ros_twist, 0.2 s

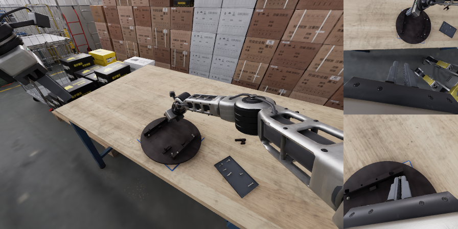R 673 -142 45, 46 16 -87, 41 -91 5, 6. L 477 185 370, 18 -29 -94, -85 -52 0, 16. Base. Head -13 40. Camera 123 -19 552, 75 -17 -64, -22 -97 0

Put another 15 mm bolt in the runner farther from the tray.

right_twist: {linear: {x: 0.006, y: 0.004, z: -0.005}, angular: {x: 0.00, y: 0.00, z: 0.00}}
right_gripper: {position: 0.000}
left_twist: {linear: {x: 0.000, y: 0.000, z: 0.000}, angular: {x: 0.00, y: 0.00, z: 0.00}}
left_gripper: {position: 0.016}
cmd_vel: {linear: {x: 0.000, y: 0.000}, angular: {z: 0.00}}
head: {pan: 0.00, tilt: 0.00}
